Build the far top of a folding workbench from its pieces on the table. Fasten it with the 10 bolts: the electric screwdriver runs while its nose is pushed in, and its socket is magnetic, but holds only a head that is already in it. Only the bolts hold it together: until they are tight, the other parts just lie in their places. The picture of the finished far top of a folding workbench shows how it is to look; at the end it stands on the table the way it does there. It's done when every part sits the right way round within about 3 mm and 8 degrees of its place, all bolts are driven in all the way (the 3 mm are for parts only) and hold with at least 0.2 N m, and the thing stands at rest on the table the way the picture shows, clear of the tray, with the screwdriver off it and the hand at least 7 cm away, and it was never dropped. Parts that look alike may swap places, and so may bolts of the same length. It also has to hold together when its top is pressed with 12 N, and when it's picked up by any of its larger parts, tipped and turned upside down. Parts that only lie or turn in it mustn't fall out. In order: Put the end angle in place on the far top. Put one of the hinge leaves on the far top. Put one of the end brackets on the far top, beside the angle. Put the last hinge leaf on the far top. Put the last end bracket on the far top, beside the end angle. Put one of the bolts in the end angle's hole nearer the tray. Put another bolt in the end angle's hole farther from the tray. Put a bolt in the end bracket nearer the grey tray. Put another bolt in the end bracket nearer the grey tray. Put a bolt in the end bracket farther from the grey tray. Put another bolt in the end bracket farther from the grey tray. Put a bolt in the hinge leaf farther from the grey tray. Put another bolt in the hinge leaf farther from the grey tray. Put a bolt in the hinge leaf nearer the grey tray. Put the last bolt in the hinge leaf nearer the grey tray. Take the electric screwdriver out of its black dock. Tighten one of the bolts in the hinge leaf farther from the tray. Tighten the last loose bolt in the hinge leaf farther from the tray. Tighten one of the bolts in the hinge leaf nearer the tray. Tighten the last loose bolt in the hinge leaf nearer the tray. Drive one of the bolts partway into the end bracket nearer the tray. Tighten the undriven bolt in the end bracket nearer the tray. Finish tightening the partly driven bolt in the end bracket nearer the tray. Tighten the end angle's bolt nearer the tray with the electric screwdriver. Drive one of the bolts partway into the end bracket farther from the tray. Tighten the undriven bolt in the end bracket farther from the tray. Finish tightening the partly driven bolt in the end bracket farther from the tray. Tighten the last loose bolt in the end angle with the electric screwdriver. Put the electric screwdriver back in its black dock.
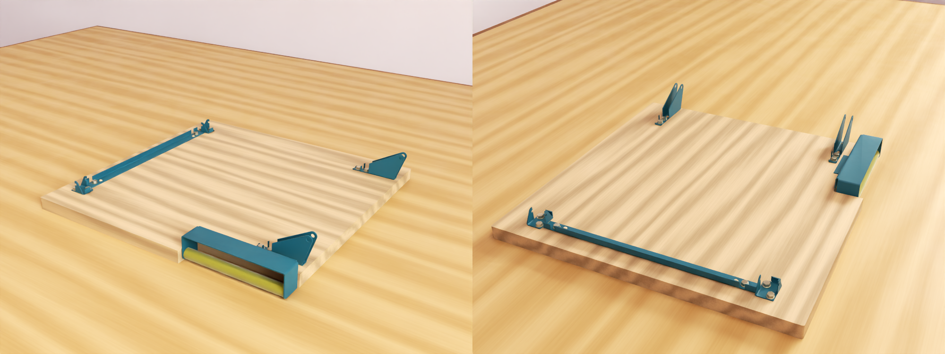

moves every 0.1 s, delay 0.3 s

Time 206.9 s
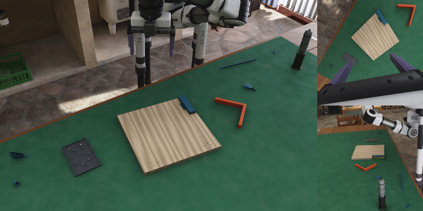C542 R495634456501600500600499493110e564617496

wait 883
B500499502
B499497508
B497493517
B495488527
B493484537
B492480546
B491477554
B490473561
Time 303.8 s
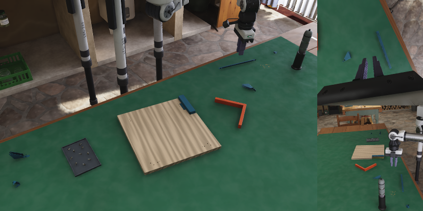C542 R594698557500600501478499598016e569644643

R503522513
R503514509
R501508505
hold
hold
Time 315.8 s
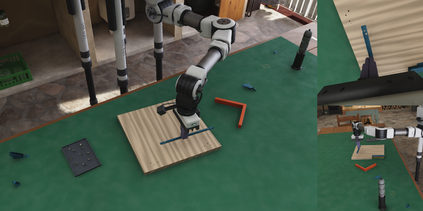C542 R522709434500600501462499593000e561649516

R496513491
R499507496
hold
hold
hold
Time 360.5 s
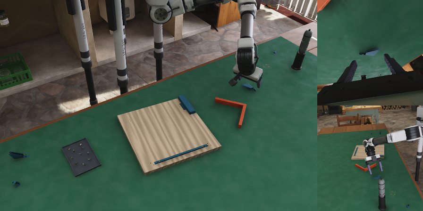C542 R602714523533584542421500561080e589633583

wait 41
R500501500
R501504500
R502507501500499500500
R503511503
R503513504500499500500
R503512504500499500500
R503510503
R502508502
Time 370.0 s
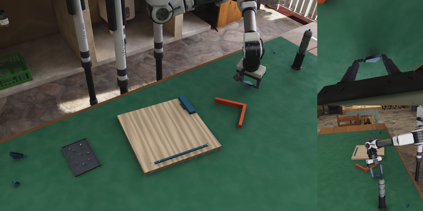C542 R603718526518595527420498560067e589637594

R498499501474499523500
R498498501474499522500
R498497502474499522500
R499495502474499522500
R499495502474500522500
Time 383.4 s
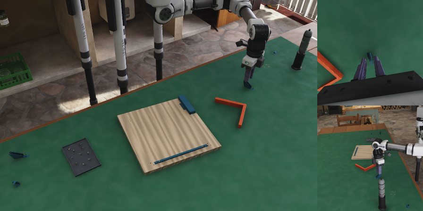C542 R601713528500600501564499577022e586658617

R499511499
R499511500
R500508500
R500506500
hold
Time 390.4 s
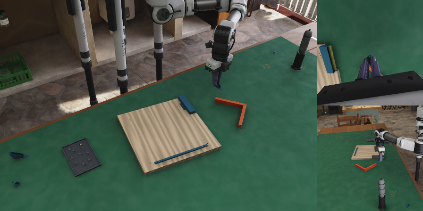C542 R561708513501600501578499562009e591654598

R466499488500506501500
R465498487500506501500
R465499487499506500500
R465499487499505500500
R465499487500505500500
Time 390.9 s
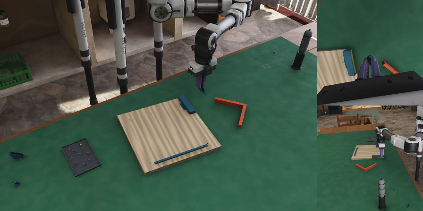C542 R543708507501600501584499553009e592653582

R466499487500506500500
R469500489500505500500
R474500490500504501500
R480500493500503501500
R487500495500503500500
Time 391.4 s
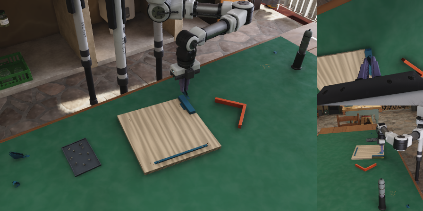C542 R525707500501600500589499545009e590652563

R493500498
R498500499
hold
hold
hold
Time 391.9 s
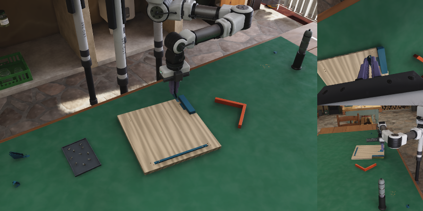C542 R516707497501600500592499540009e587651553

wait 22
R500503500
R500507500
R500511501
R500512501
R500511501
R500509500
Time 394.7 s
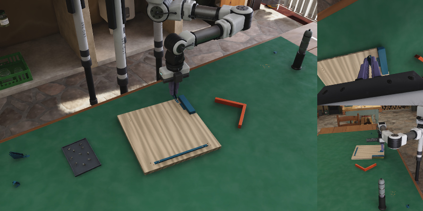C542 R516709497501600500592499540009e587652553

R500505500
R500502500
hold
hold
hold
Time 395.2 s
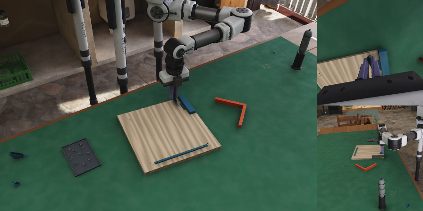C542 R516713497501600500592499540009e587654553

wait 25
R502501501
R505502502
R507503503500499500500
R506503503
R503503502
R501503501
hold
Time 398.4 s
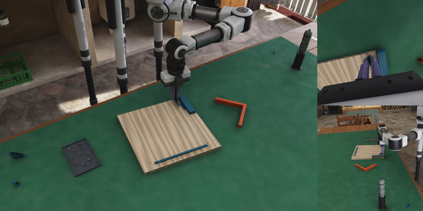C542 R518714498501600500592499540009e587654555

hold
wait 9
R500502500
hold
R500502500
hold
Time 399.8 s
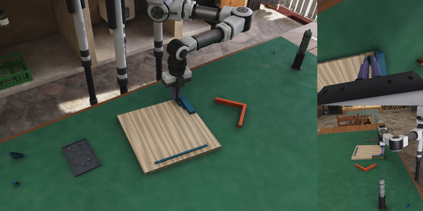C542 R519715499501600500591499541009e588655556

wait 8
R500500500500500500507
hold
hold
hold
hold
hold
hold
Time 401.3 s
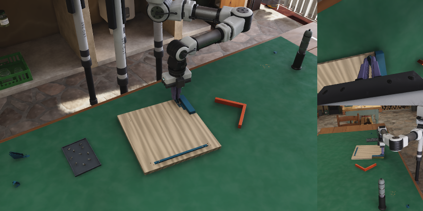C542 R519716499501600500591499541012e588655556

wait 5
R500498500
R500494500
R499489499
R499485500
R500486500
R500488500
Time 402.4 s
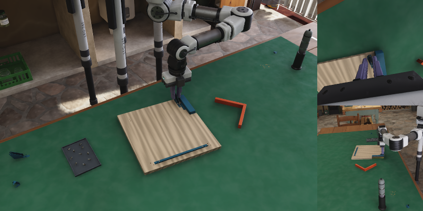C542 R519714499501600500591499541016e588655556

R500492500
hold
hold
hold
hold
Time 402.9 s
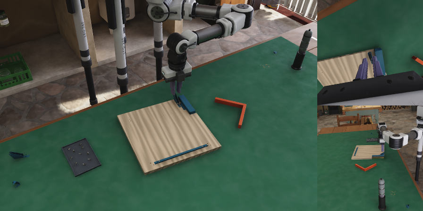C542 R519709499501600500591499541016e588651556

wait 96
R502500501500499500511
R506500504500497500500
R512500509500494500500
R521500516500490500500
R529500522500486500500
R536500528500482500500e509504555
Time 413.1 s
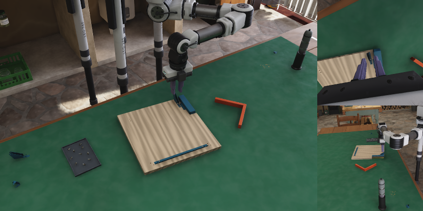C542 R520709500501600500590499543027e588651557

R541500531500480500500
R543500533500479500500
R543500533500479500500
R543500533500479500500
R544500532501479500500
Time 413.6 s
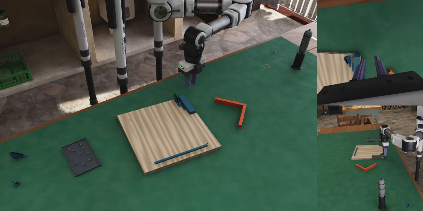C542 R537709512501600500574500567027e592652580

R544500532501479500500
R543500533501479500500e482503552
R543500533500479499500
R543500533500479499500
R543499533500479499500
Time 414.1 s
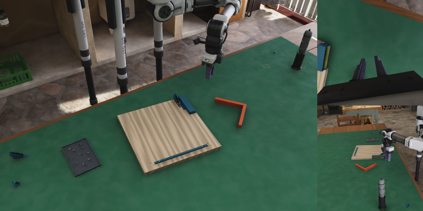C542 R559709529500600500545500589027e588652612

R543500533501480500500
R543500533501480500500
R543500534500479500500
R543499534500479499500
R543499533500479500500e486502517
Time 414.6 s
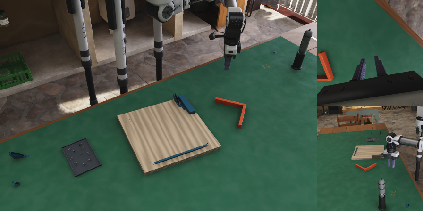C542 R581708546500600501510499600027e577653634

R543500531501479500500
R543501531500479500500
R543501532500479499500
R543500533500479499500
R543500533501479499500
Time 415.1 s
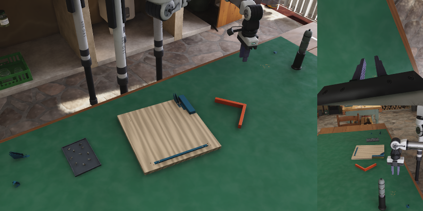C542 R603708562499600501473499596027e569653645

R543500533500479500500
R544499532500479500500
R544499532500479499500e504502495
R543499532501480499500
R542501531501480499500
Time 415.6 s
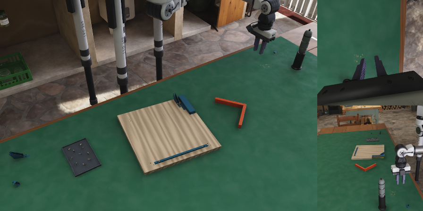C542 R625708579499600500440499580027e566653647

R540503529500482499500
R534509525500486499500
R526513520500490500500
R519515514501494500500
R511513509
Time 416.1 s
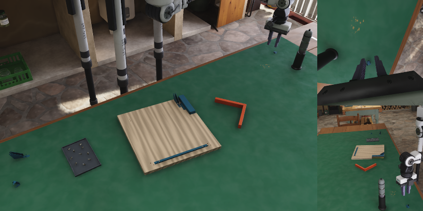C542 R646709595499600500416499555027e570653644

R506509504
R502505501500500499500
R501502500
hold
hold
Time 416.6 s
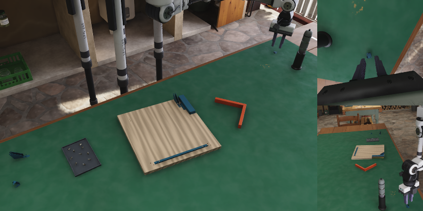C542 R653715600499600501412499548027e573656640

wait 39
R500502500
R501505500500501500500
R502509500500502500500
R502511500500502500500
R501511500
R501509500
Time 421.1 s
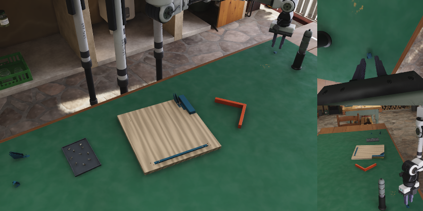C542 R653716600500600501413499548027e573657640

R500507500
R500505500
R500503500
hold
hold
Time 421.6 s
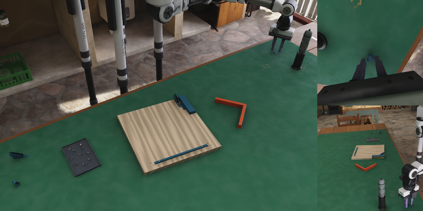C542 R654721600500600501413499550027e573659640

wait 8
R500500500500500500496
hold
hold
hold
R500500500500500500496
hold
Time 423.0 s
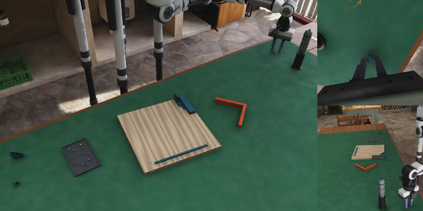C542 R654722600500600501413499550024e573659640

R500500500500500500496
hold
R500500500500500500496
hold
hold
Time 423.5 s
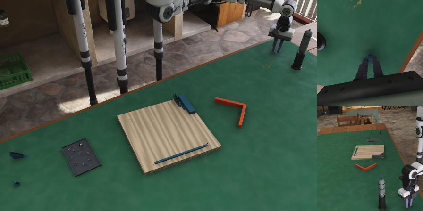C542 R654722600500600501413499550016e573659640

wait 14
R500498500
R499495499
R497487496
R494480493500501500500
R488475488500502500500
R480476484500504500500
R471481479500508500500
R465486476500511501500
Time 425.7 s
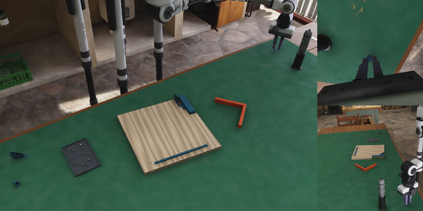C542 R652716598500600501414500551016e573657640

R463493471500514501500
R464498467500516501500
R466500461499517501500
R469500457499518501500
R472500454500519500500
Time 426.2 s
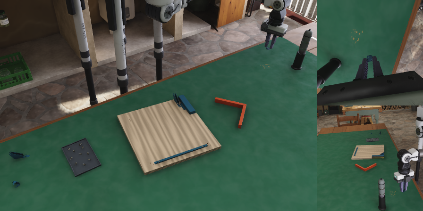C542 R636708586500600501424499565016e568652645

R473500453500519500500e514503484
R473500453500518500500
R473500453500518501500
R473501454500518501500
R473500453499519500500
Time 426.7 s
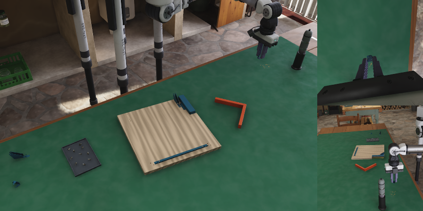C542 R621708564500600501449499586016e572652641

R473500453499519500500
R474500452500519500500
R474500453500518500500
R474500453500518500500
R473499453500518500500e515503461
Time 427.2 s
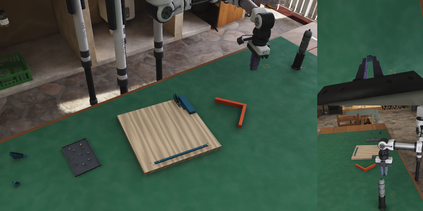C542 R607708540500600501479499598016e580652628

R473500453500519500500
R473500453499519501500
R474499453499518501500
R473501454500518500500
R473501454500518500500
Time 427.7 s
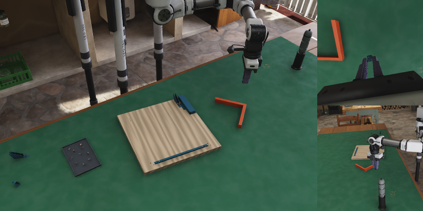C542 R594708516501600501512499599016e589652608

R473500455500519500500
R473499455499519500500
R473500454499519500500
R473500453499518500500
R473500454500518500500
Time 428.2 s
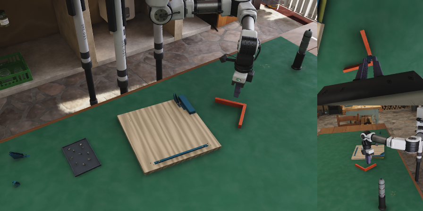C542 R580708493500600501543499590016e592652584

R473500454500518500500
R473501454499518500500
R473501453499519500500
R473500453499519499500
R473500454499518499500
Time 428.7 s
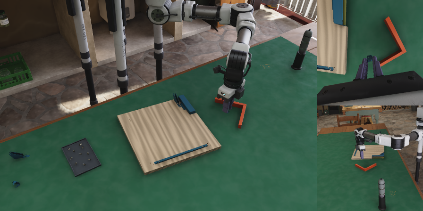C542 R566708469500600501570499572016e588652559

R475504457499516500500
R478509462500513500500
R483513469500509500500
R487514477499506500500
R493512486499503500500
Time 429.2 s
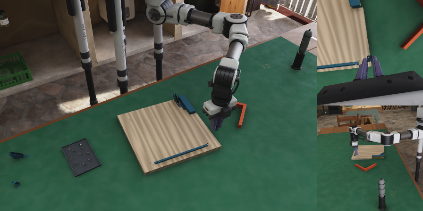C542 R553709447500600501588500547016e578652535

R496510493
R498506497
hold
hold
hold
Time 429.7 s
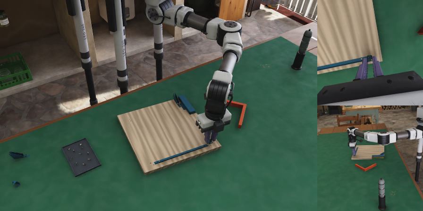C542 R548715438500600501592500540016e571655525

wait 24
R500501500
R500502500
R501504500
R501505500
R500505500
R500503500
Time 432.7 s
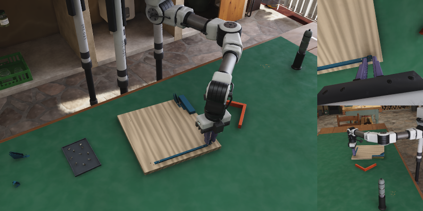C542 R548716438500600500592500540016e570656525

hold
hold
hold
hold
hold
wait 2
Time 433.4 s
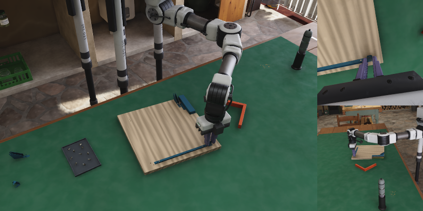C542 R548718438500600500592500540016e570657525

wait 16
R500501500
hold
hold
hold
hold
hold
hold
hold
hold
hold
hold
hold
R500500500500500500515
R500500500500500500507
hold
hold
hold
hold
hold
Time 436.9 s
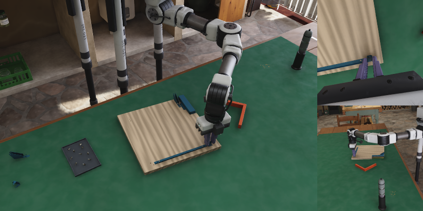C542 R548718438500600500592500540021e570657525

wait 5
R500493500
R500481500
R500479500
R500488500
hold
hold
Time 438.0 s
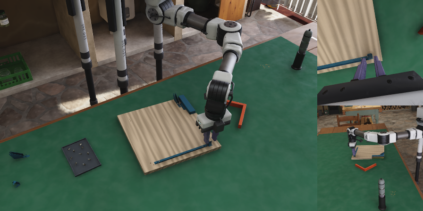C542 R548713438500600500592500540023e570655525

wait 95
R500498500
R500496500
R500494500
R500494500
R500494500
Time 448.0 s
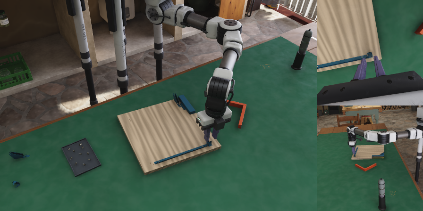C542 R548712438500600500592500540023e570654525

R500494500
R500495500
hold
hold
hold
